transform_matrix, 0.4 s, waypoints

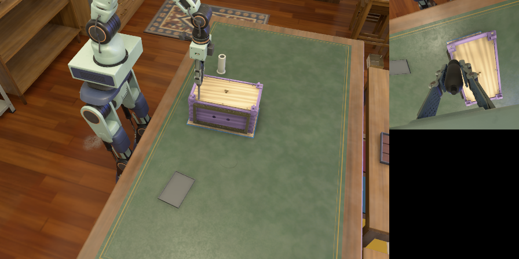R 422 19 1051, -2 0 -100, -2 100 0, 30. Base. Camera 738 -1001 2000, -20 60 -77, 95 31 -1
matrix: -1.000 -0.023 -0.021 0.422 -0.023 1.000 0.002 0.019 0.021 0.002 -1.000 1.051; gripper: 0.030
base: 0.000 0.000 0.000

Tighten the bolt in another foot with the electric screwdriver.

matrix: -1.000 -0.022 -0.019 0.422 -0.022 1.000 -0.003 0.019 0.019 -0.002 -1.000 1.048; gripper: 0.000
